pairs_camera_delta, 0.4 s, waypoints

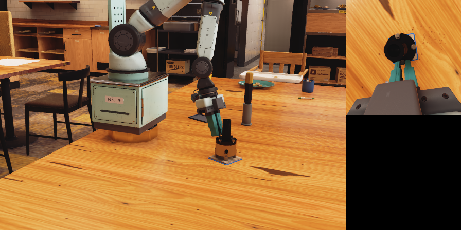R 151 58 1339, 23 97 4, -75 20 -63, 11. Camera 498, 1 -96 -27

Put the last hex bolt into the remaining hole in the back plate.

position x=+0 y=+3 z=+1 rotation rx=-0.6 ry=-0.4 rz=-0.1 grip=+15
